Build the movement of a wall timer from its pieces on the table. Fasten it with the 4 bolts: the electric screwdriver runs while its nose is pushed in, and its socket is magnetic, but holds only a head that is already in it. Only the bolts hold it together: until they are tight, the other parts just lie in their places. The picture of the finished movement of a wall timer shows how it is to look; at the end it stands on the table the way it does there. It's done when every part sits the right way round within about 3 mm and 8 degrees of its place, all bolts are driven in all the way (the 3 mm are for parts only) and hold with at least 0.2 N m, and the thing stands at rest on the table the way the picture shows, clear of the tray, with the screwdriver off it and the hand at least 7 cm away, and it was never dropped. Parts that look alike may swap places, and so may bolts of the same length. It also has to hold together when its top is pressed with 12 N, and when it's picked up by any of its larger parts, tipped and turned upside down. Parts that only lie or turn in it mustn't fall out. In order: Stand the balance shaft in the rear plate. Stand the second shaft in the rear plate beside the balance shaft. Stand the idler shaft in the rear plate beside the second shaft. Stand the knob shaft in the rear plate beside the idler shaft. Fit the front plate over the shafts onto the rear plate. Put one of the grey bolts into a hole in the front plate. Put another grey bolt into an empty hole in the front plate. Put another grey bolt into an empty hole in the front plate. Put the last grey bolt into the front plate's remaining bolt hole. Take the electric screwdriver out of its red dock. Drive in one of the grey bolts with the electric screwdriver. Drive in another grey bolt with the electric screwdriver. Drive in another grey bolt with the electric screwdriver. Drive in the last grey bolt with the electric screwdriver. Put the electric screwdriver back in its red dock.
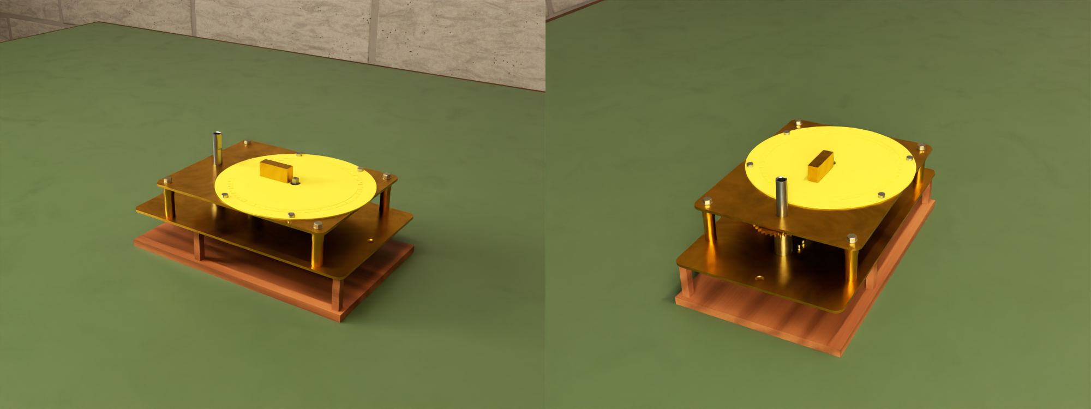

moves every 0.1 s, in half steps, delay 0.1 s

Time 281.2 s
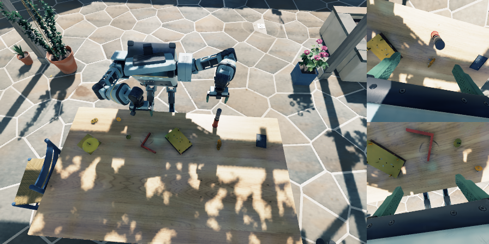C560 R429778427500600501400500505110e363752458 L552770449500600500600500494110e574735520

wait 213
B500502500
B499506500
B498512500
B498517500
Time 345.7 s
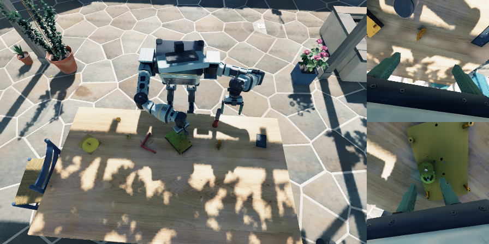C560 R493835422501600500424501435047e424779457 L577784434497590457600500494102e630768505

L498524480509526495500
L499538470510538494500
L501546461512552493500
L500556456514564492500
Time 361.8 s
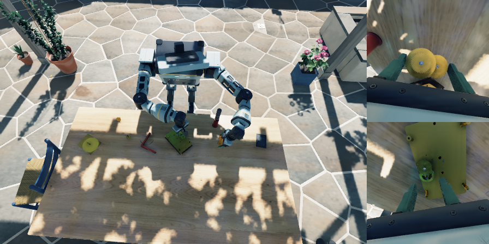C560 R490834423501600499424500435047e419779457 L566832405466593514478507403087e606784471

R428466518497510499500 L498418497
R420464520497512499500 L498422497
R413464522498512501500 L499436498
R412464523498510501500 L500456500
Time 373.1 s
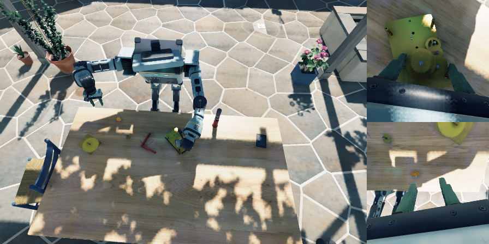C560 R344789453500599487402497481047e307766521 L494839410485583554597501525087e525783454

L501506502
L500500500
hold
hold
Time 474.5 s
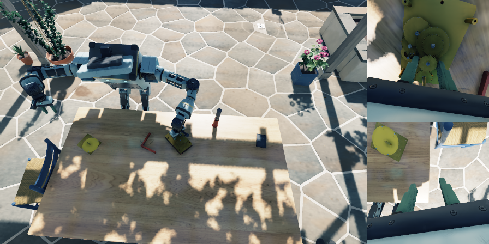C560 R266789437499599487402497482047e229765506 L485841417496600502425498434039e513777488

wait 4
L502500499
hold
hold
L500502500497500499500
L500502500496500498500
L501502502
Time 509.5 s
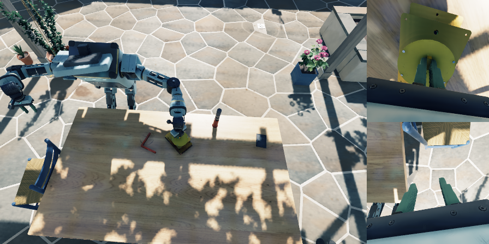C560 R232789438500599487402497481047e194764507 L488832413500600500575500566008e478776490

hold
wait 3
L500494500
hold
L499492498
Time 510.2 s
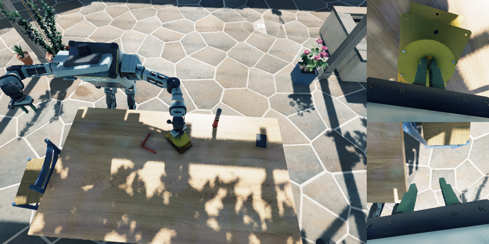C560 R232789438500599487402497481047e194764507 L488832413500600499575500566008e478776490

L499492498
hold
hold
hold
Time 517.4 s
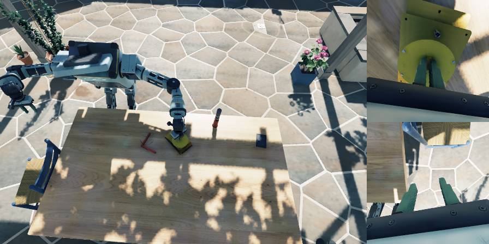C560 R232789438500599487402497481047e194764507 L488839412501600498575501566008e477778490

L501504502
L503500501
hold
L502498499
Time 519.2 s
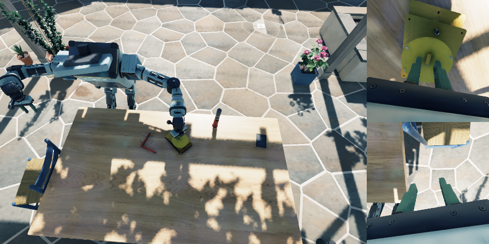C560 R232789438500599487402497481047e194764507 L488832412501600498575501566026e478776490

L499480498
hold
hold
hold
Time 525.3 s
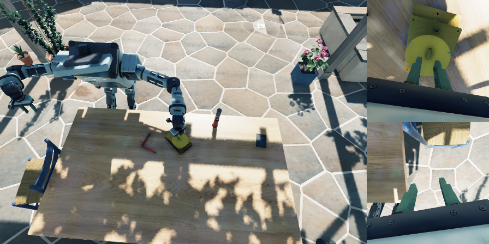C560 R232789438500599487402497481047e194764507 L488825412501600498575501566026e478775489

L503464501
L503476501
L500492500
hold
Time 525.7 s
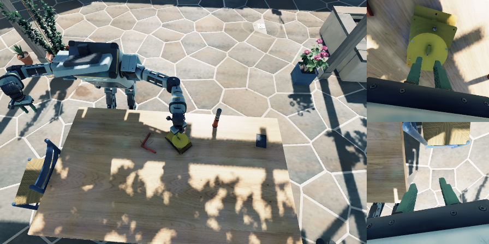C560 R232789438500599487402497481047e194764507 L488820412501600498575501566026e478774489

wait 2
B500501500
B500503500
B500505500
B500507500
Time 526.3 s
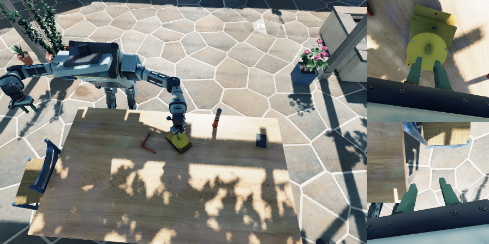C560 R233789438500599487402497481047e195764506 L489820412501600498575501566026e479774489

B500509500
B500511500
B500513500
B500515500
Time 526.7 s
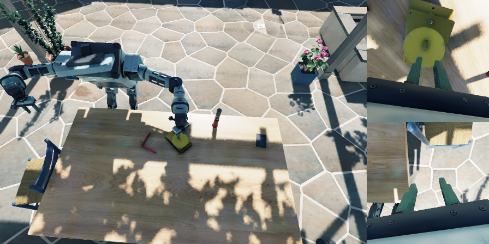C560 R237789437500599487402497481047e200764506 L494820412501600498575501566026e483774489

B500517500
B500519500
B500521500
B500523499
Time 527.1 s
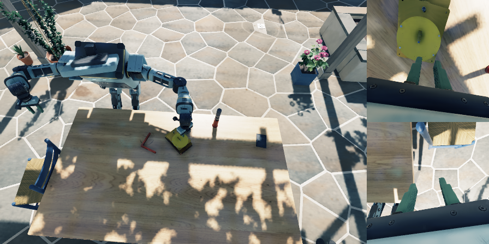C560 R245789437500599487402497481047e208764506 L502820411501600498575501566026e491774488

B500524499
B500526500
B500527500
B500529500
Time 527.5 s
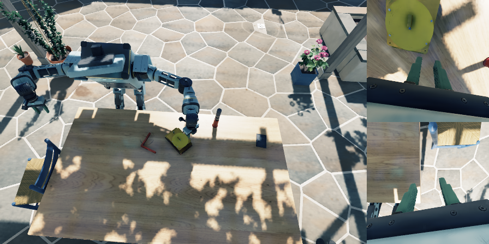C560 R256789436500599487402497481047e219764505 L513820411501600498575501566026e502774488

B500530500
B500532500
B500533499
B500535499
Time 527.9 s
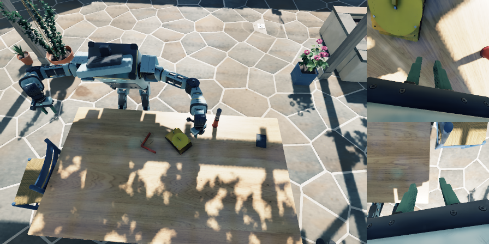C560 R270789436500599487402497482047e232764505 L526820410501600498575501566026e516774487

B500536500
B500537500
B500537500
B500538500
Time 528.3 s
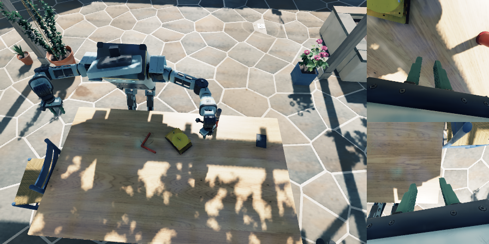C560 R285789435500599487402497482047e248764504 L542820408501600498575501566026e531774485

B500539500
B500539499
B500540499
B500541500
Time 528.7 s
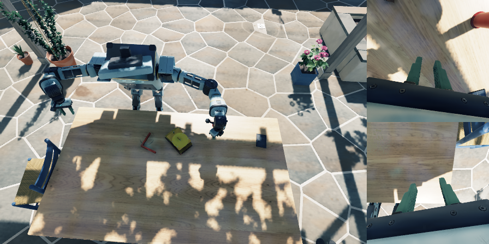C560 R302789434500599487402497482047e265764503 L559820407501600498576501565026e548774484

B500541500
B500541500
B500541499
B500541500
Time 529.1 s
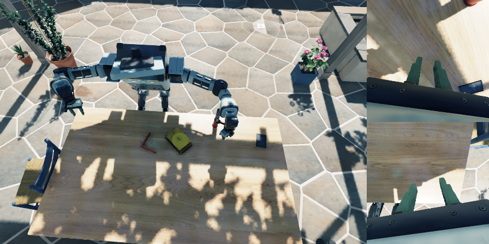C560 R320789433500599487402497482047e283764502 L576820406501600498576501565026e566774483

B500541500
B500541500
B500540499
B500540499
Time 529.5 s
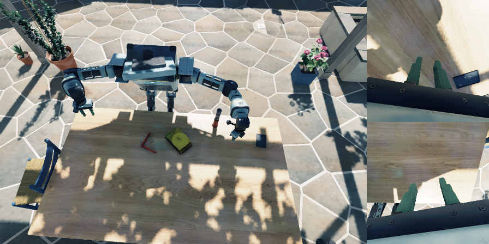C560 R337789432499599487402497482047e300764501 L594820405501600498576501565026e584774482

B500539500
B500538500
B500538500
B500537499
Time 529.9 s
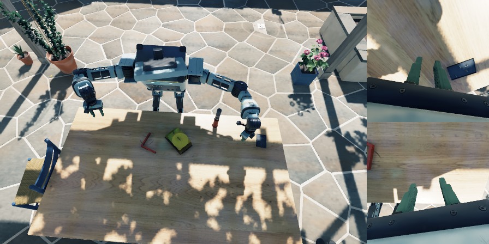C560 R354789431499599487402497482047e317764500 L610820404501600498576501565026e600774481

B500536500
B500535500
B500534500
B500532499
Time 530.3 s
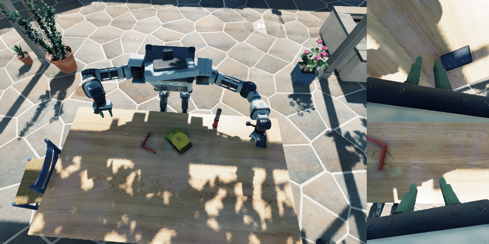C560 R369789430499599487402497482047e332764499 L625820402501600498576501565026e615774479

B500531500
B500530500
B500528500
B500526499
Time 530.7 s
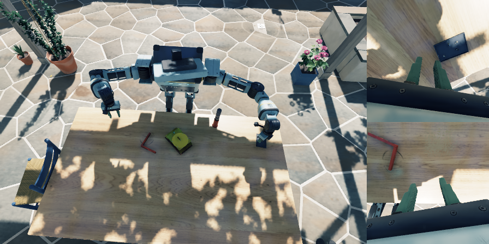C560 R382789429499599487402497482047e345764498 L638820401501600498576501565026e628774478

B500525500
B500524500
B500522500
B500519499
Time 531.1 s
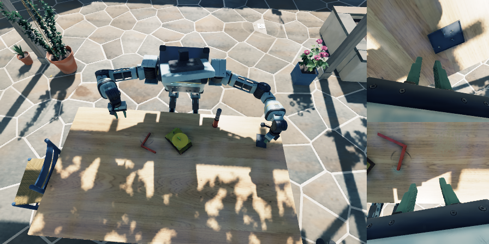C560 R392789429499599487402497482047e355764498 L649820401501600498576501565026e639774478

B500517500
B500516500
B500514500
B500512500
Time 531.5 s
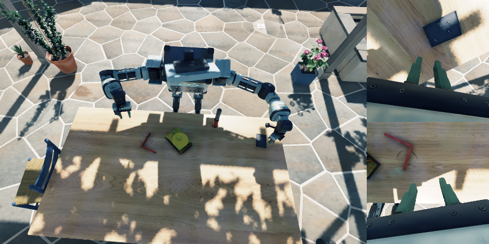C560 R399789428499599487402497482047e362764497 L655820400501600498576501565026e645774477

B500510500
B500508500
B500506500
hold
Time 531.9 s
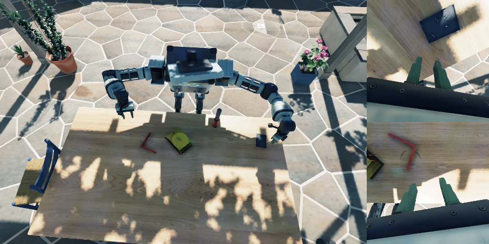C560 R403789428499599487402497482047e366764497 L659820400501600498576501565026e649774477

B500501500
hold
hold
hold
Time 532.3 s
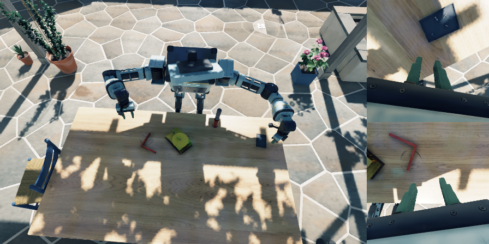C560 R403789428499599487402497482047e366764497 L659820400501600498576501565026e649774477

hold
hold
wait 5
L497510506500504500500
L490528519500512500500
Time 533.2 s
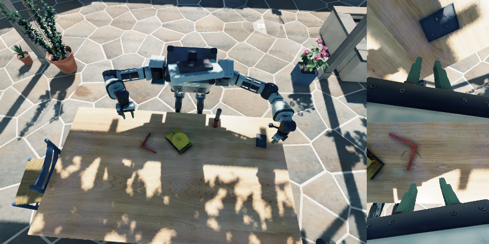C560 R403789428499599487402497482047e366764497 L659820400501600498576501565026e650774477

L484550532502520499500
L480566541503526501500
L479570540501526502500
L484562532501522502500
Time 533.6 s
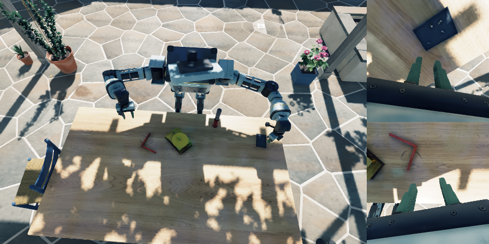C560 R403789428499599487402497482047e366764497 L655832407500600500585500552026e652775485

L489542520501514502500
L495518507500506500500
L498504501
L500500500
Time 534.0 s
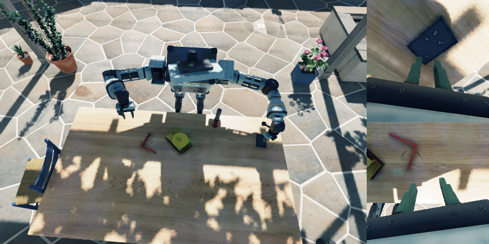C560 R403789428499599487402497482047e366764497 L653839411500600500590500544026e653775488

hold
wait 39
L500500500500498500500
L501500502500490500500
L499502503500480500500
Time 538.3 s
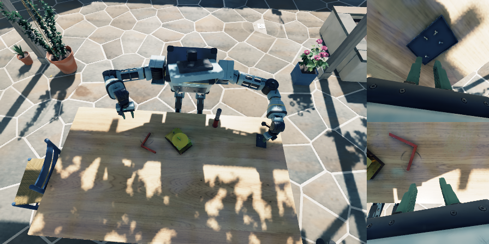C560 R403789428499599487402497482047e366764497 L653839411500600500589500546026e653775488

L498504505500468500500
L499506507500456500500
L500506512500446500500
L501506513500440500500
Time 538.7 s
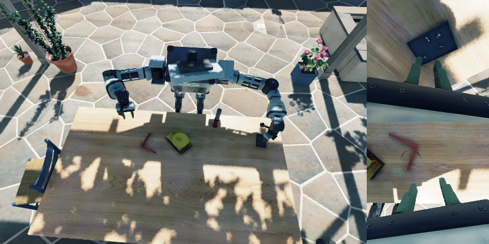C560 R403789428499599487402497482047e366764497 L653840412500600500573500568026e653775489

L502506512500438500500
L501506511500434500500
L501506511500434500500
L502506512498434501500
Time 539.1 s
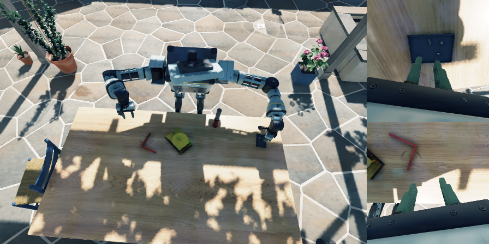C560 R403789428499599487402497482047e366764497 L653842415500600500534500594026e654774491

L501506513498436501500
L499504514500438500500
L498504513500440500500
L500508512500444500500
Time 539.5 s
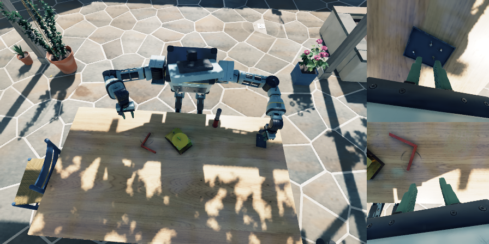C560 R403789428499599487402497482047e366764497 L653843417500600499487501599026e654772494

L500514512501450502500
L500520509501462502500
L501526506500476500500
L500526504500488500500
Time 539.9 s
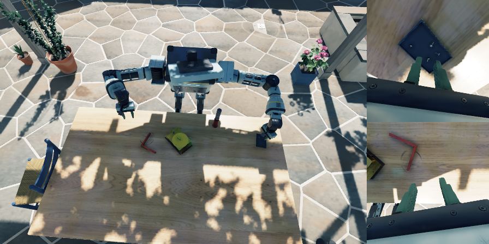C560 R403789428499599487402497482047e366764497 L654846419500600500456500590026e655772495

L500520500
L500512500
L500506500
hold
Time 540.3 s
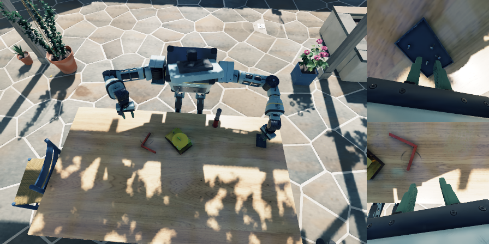C560 R403789428499599487402497482047e366764497 L654850420500600500453500588026e655773494

hold
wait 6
L500500500500500500484
hold
L502504499
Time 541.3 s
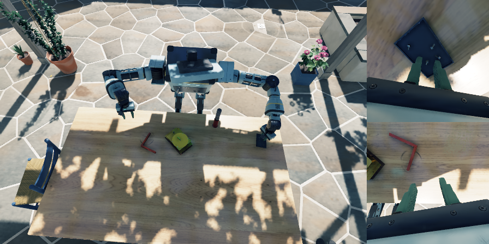C560 R403789428499599487402497482047e366764497 L654850420500600500453500588011e655773494

L502508499500498500500
L502512499
L502512499501498497500
L503510501
